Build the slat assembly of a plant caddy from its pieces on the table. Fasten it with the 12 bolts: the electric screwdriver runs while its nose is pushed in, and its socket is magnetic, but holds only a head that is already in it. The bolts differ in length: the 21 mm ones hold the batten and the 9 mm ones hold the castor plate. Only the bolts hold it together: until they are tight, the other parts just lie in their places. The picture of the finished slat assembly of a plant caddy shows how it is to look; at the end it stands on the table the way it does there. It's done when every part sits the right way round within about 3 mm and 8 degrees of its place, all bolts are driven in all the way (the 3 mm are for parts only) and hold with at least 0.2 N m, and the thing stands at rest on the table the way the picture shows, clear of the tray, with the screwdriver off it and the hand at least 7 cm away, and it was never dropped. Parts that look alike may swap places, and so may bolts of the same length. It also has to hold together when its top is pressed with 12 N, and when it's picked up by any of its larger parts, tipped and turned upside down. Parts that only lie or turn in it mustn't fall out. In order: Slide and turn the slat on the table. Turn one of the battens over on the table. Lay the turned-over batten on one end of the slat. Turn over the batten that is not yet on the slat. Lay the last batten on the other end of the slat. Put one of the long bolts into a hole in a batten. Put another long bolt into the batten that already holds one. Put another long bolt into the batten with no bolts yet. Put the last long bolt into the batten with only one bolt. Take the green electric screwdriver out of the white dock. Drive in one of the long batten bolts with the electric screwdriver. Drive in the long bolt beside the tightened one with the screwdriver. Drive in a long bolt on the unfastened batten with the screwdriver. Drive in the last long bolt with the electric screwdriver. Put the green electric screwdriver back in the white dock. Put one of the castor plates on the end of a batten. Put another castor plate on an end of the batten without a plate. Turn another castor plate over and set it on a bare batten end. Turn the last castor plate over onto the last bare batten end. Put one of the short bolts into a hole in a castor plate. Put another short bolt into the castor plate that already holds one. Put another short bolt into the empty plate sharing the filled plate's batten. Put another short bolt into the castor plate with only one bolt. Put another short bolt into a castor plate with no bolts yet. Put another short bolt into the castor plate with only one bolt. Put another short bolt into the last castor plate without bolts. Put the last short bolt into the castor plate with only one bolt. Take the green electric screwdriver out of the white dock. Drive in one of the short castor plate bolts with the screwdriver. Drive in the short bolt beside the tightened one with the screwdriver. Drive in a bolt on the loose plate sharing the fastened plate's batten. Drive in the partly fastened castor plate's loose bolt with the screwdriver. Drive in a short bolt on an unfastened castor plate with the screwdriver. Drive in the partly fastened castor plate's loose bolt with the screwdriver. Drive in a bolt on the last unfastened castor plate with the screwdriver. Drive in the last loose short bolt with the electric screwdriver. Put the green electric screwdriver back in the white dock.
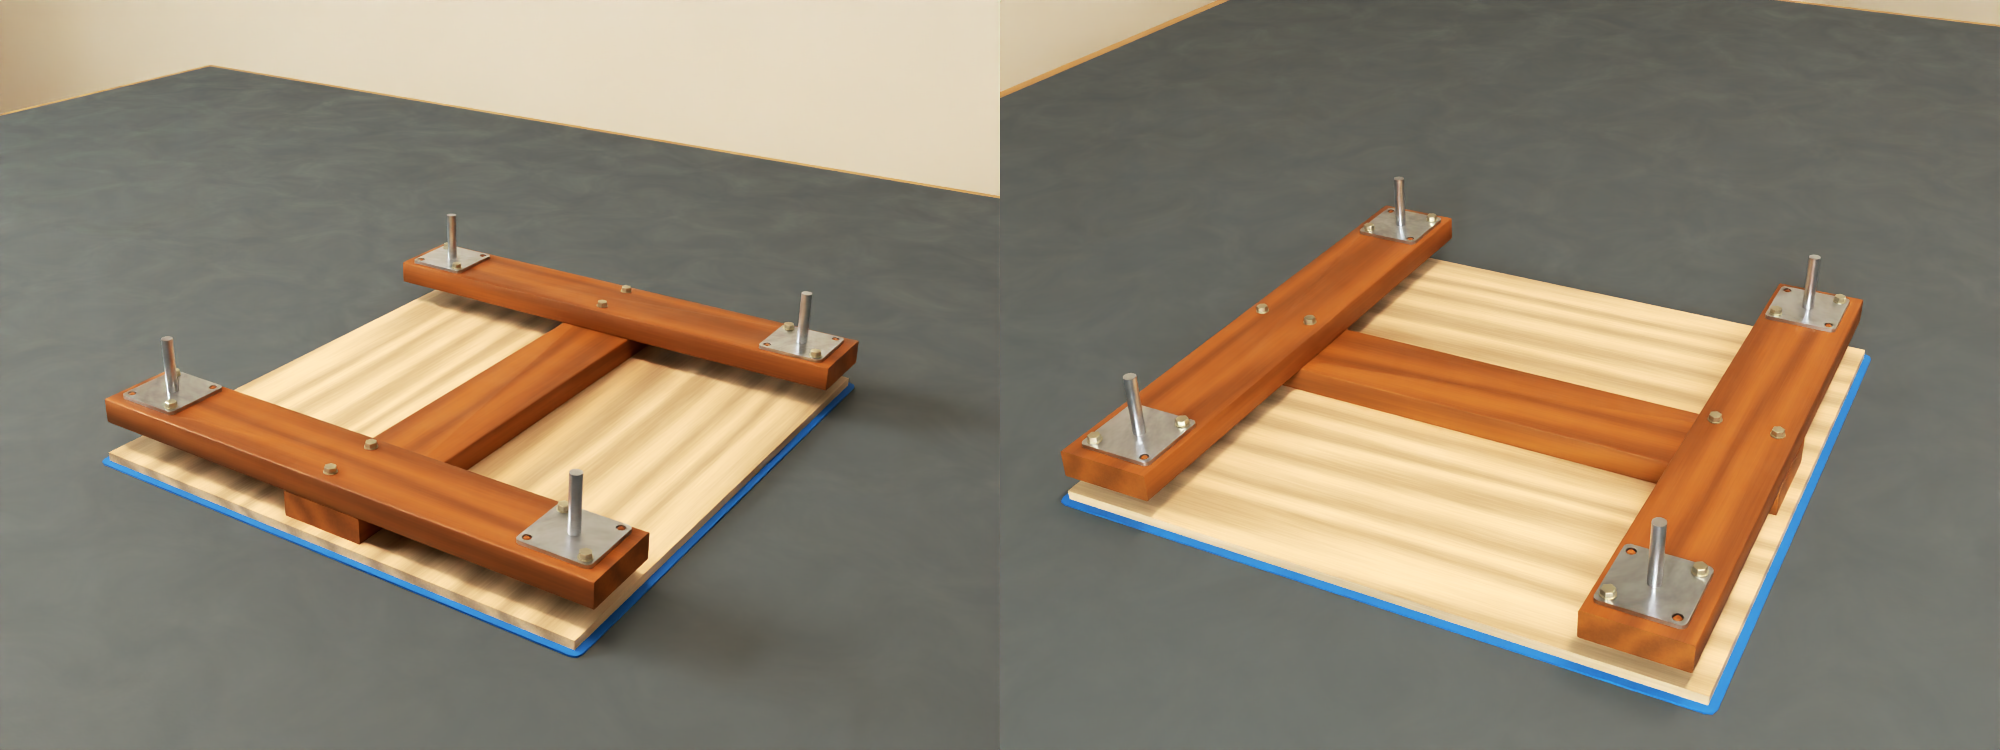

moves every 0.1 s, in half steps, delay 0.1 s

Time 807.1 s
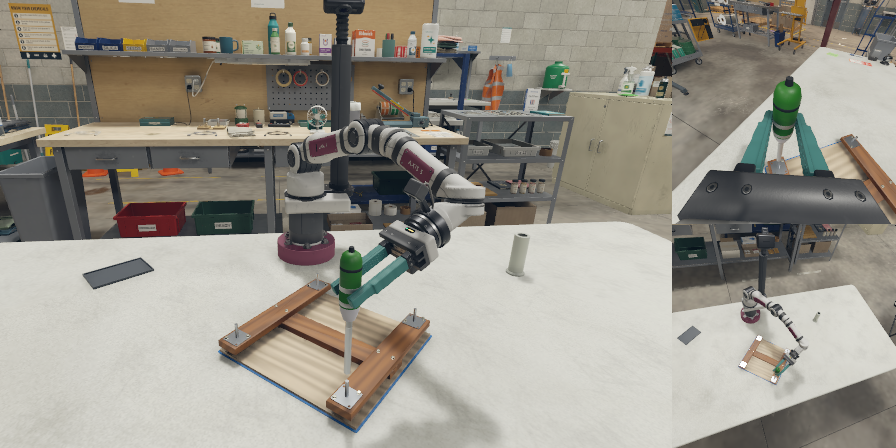C521 R505575372424540448444501583031

R516524501502492500500
R508524500502496500500
R504518499
R502510500
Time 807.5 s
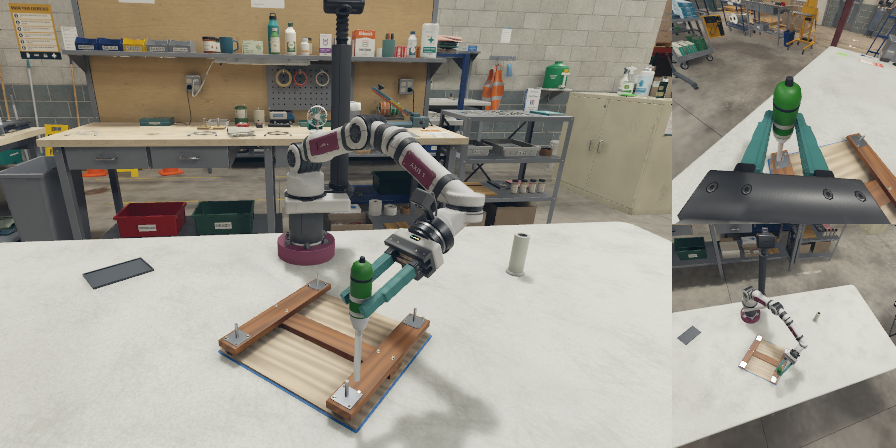C521 R508580372428541444439500579031

hold
hold
hold
hold
